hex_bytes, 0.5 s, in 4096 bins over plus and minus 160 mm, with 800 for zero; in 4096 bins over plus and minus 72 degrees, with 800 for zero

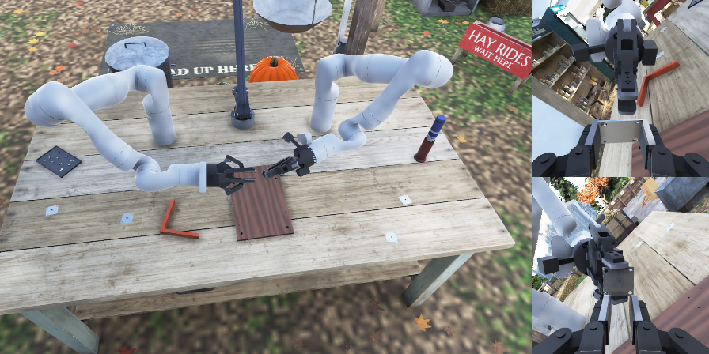R -25 912 738, 98 14 14, 1 70 -72, 18. L 47 910 750, -89 16 -43, -21 70 68, 36. Camera 1844, 3 78 63, 100 -3 0

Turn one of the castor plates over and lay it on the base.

84B7FE8BC8217C3801CAE800800800800800800B29
